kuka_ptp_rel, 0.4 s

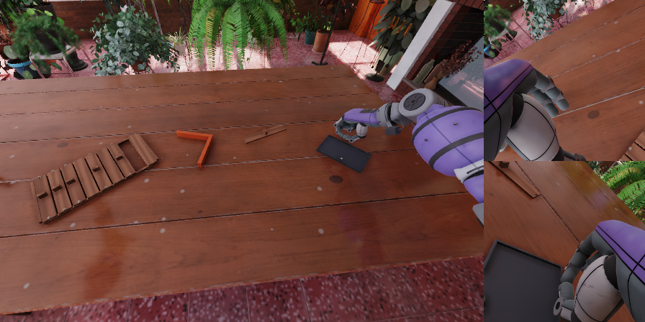R joints 74 49 -30 61 81 -58 -42, 627 -392 24, 8 4 -100, 86 50 9, 0, tips 18 41 105, 19 54 107, 6 45 63, -10 43 56. L joints 93 61 -20 68 56 -87 4, 575 538 246, -2 -5 -100, -96 -27 4, 58, tips 15 -10 124, 21 -83 125, 4 -83 125, -12 -84 122. Torso joints 356. Base. Head -5 50. Camera 184 -7 471, 64 -6 -77, -9 -100 0

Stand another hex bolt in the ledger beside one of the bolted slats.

R: PTP_REL {A1 6.30, A2 -5.85, A3 -4.39, A4 -0.54, A5 -13.06, A6 2.75, A7 18.29}
L: GRIP(57.7)
